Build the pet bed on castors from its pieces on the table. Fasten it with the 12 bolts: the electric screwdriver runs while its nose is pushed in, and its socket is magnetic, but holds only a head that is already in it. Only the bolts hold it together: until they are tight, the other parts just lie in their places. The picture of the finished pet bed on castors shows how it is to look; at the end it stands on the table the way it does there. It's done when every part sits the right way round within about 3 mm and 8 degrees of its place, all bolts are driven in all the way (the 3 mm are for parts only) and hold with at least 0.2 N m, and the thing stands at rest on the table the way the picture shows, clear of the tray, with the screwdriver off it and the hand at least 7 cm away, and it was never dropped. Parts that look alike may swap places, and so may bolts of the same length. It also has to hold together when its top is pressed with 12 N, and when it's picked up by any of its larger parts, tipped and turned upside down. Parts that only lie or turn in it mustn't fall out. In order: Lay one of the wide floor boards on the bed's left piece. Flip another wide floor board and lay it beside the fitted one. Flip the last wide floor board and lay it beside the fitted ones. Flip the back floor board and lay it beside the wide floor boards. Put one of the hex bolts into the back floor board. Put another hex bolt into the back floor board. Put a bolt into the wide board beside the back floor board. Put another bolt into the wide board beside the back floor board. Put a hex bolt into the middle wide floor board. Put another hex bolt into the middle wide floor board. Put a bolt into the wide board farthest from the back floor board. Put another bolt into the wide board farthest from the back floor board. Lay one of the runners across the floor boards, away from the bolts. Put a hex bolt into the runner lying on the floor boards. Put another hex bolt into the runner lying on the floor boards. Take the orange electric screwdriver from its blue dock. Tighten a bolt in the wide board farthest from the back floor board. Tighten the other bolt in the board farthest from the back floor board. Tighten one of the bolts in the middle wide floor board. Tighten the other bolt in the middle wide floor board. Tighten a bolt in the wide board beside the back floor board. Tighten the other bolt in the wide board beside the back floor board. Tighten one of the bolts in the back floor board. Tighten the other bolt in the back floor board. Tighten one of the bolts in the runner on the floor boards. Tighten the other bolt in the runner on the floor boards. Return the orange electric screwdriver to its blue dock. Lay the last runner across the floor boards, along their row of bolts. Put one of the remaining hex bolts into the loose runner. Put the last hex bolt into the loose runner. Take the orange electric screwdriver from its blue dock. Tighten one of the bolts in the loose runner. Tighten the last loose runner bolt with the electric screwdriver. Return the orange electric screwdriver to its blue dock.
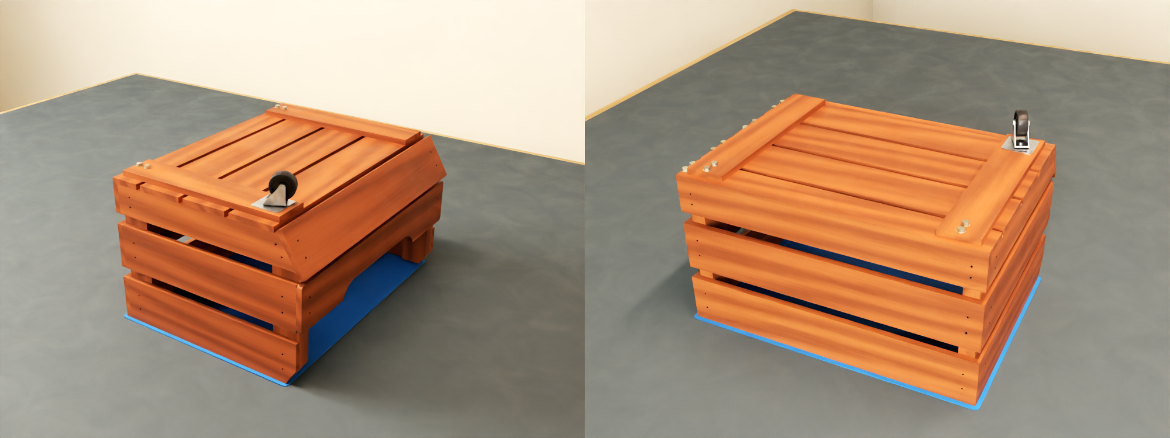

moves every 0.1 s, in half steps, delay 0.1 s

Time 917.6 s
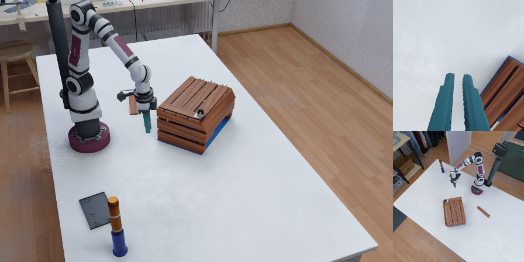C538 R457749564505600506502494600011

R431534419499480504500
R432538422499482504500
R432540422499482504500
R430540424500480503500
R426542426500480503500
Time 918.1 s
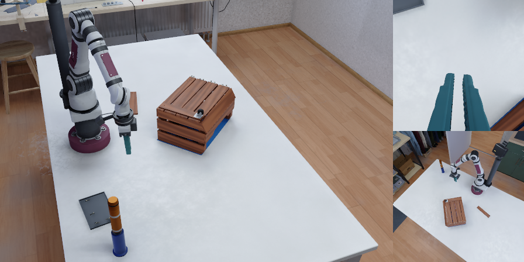C538 R442757545502600508487493599011

R425544430499480504500
R423544433499480504500
R420544434499478504500
R418546437499478504500
R417550441501476506500
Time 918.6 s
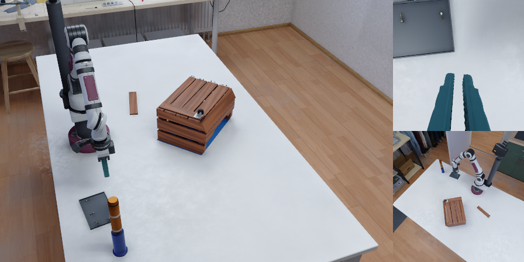C538 R423768527500599510470490595011

R424554447502472504500
R438556458502470504500
R460552473499476504500
R480544487499486504500
R494528495
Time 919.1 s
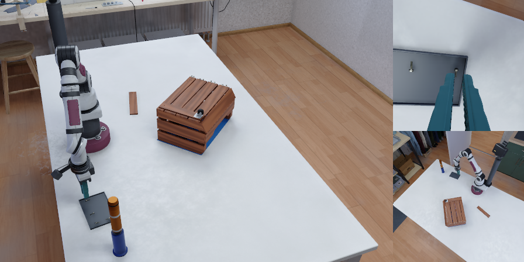C538 R406783515495599512448487585011

R498512499499498502500
hold
hold
hold
hold
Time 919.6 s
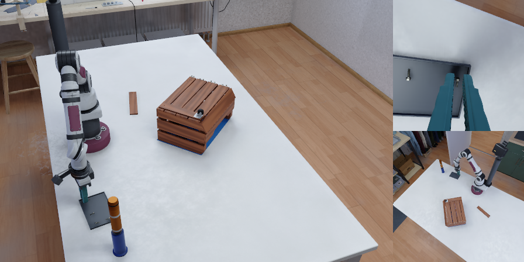C538 R405785515493599511447487584011

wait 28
R502504501
R500508503
R500510503
R500512500
R500510500
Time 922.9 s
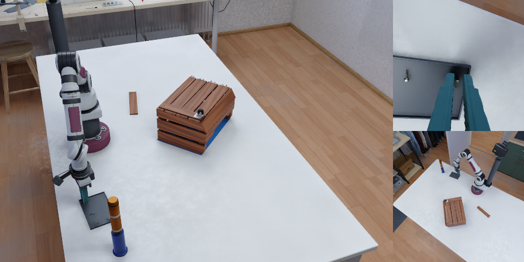C538 R405787515493599511447487584011

R500508500
R500504500
hold
R500502500500500500489
hold
hold
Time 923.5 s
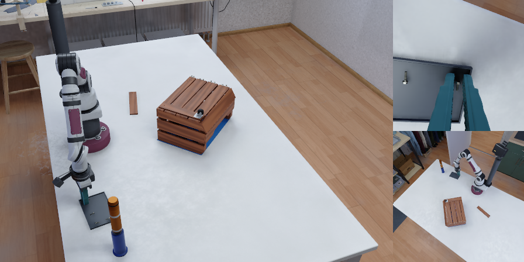C538 R405788515493599511447487584009

hold
R500500500
R500494500
R500488500
R499486502
R497488500
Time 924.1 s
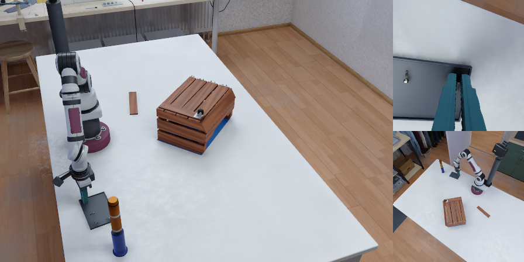C538 R405787515493599511447487584006

R498492499
hold
hold
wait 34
R500498500499498502500
R502494501493496502500
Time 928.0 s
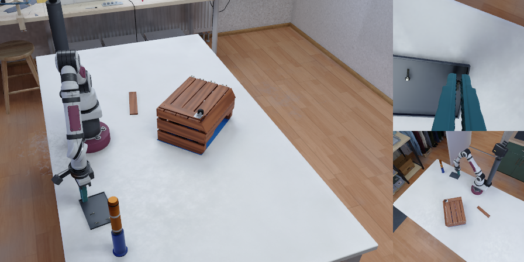C538 R405785515493599511447487584006

R506486502488492506500
R515476507481486508500
R529464515477480510500
R547458527473478512500
R560456537473478512500
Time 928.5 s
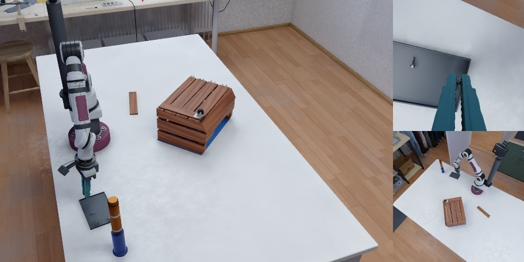C538 R408780517488599497440495580006

R569454548474480510500
R573454556474480510500
R573454563475480508500
R572454567478482508500
R568456572478482508500
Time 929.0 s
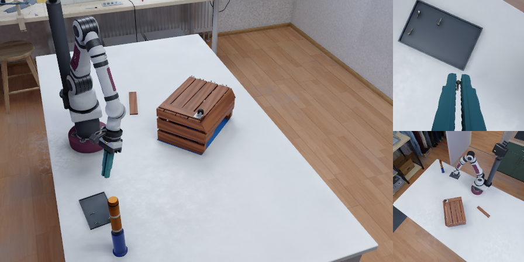C538 R427767532481593467425508565006

R564458574480482509500
R563462576480482509500
R563462578480484509500
R559462580478484508500
R555460582478482511500
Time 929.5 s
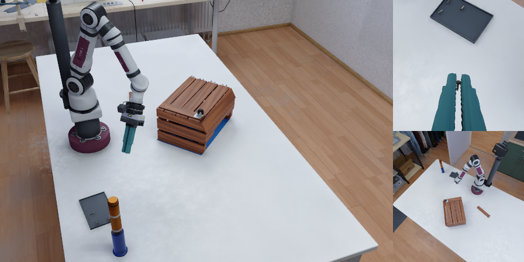C538 R443756551481582445415514550006

R551462584478482511500
R551462584478484511500
R548462584476482511500
R547462586476482511500
R544466589474482513500
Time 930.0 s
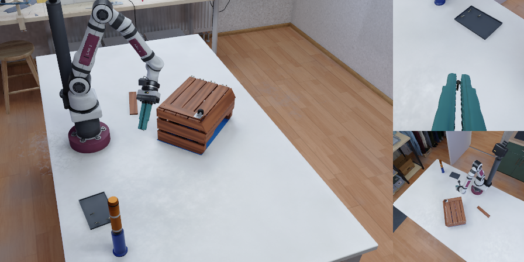C538 R455746571485568428407515534006

R542468592473480512500
R541470596472478513500
R536474593472478513500
R532480585469480513500
R527486575469478513500
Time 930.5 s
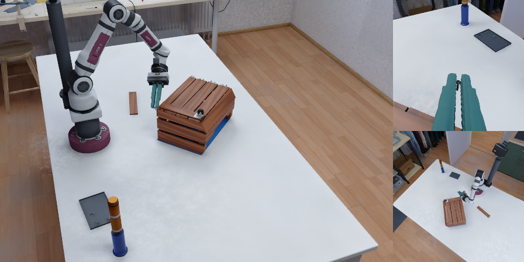C538 R465738595495546412401511512006

R521496563469478513500
R515504548472480513500
R509514530473482512500
R506520515480486509500
R502526507488492506500
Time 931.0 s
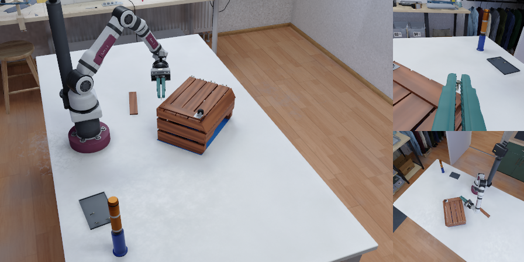C538 R470737609509521403400502491006

R500524503
hold
hold
R500500500
hold
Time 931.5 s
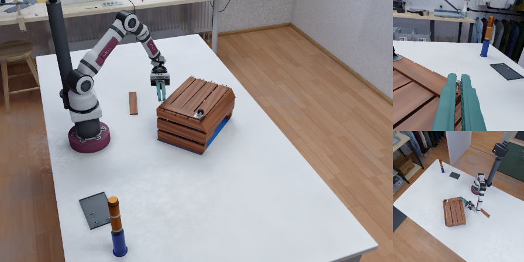C538 R470741610512516402401499488006

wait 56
R500502500
hold
R500502500
R500502500
R500504500
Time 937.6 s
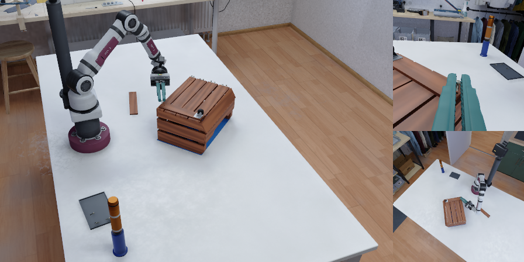C538 R470742610512516402401499488006

hold
R500502500
R500502500
R500502500
R500502500
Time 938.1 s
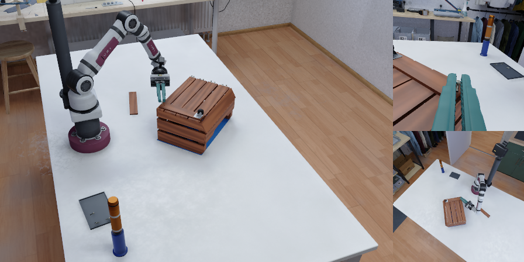C538 R470743610512516402401499488006

R500502500
R500502500
R500504500
hold
R500502500
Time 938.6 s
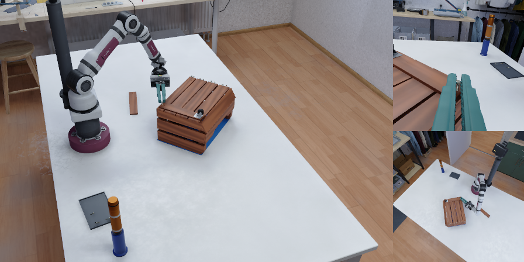C538 R470743610512516402401499488006

R500502500
hold
R500502500
R500504500
hold
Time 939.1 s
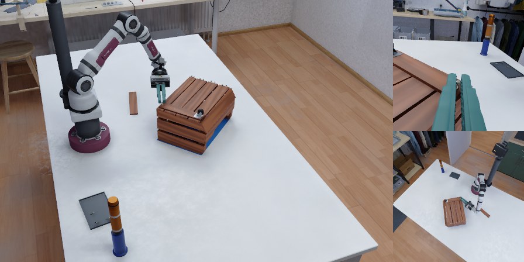C538 R470744610512516402401499488006

R500502500
R500502500
hold
hold
hold
